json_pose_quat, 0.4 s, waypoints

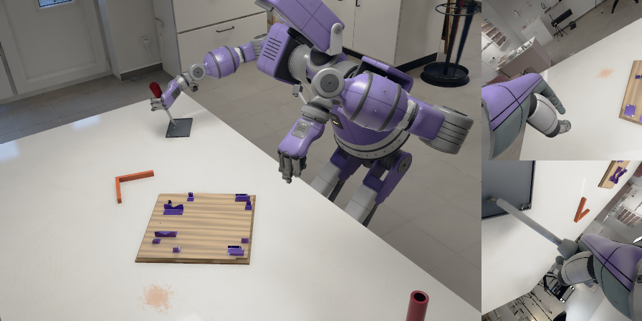R 462 -596 139, 75 -63 -20, 54 76 -35, 0, tips 35 64 102, 20 40 65, 5 39 65, -10 37 58. L 471 331 319, 0 0 -100, -97 -25 0, 5, tips 15 -32 124, 15 -62 125, 7 -44 74, -10 -41 66. Base. Camera 1052 1084 983, -43 -72 -55, -84 54 -6
{"right": {"position": [0.462, -0.596, 0.139], "rotation": [0.546, 0.127, 0.763, -0.321], "gripper": 0.000, "thumb": [0.035, 0.064, 0.102], "index": [0.020, 0.040, 0.065], "middle": [0.005, 0.039, 0.065], "ring": [-0.010, 0.037, 0.058]}, "left": {"position": [0.471, 0.331, 0.319], "rotation": [0.000, 0.792, -0.611, 0.000], "gripper": 0.005, "thumb": [0.015, -0.032, 0.124], "index": [0.015, -0.062, 0.125], "middle": [0.007, -0.044, 0.074], "ring": [-0.010, -0.041, 0.066]}, "base": [0.000, 0.000, 0.000]}

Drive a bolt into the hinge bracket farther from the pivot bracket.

{"right": {"position": [0.417, -0.606, 0.153], "rotation": [0.660, 0.191, 0.672, -0.276], "thumb": [0.034, 0.064, 0.102], "index": [0.020, 0.047, 0.059], "middle": [0.006, 0.047, 0.060], "ring": [-0.010, 0.044, 0.053]}}
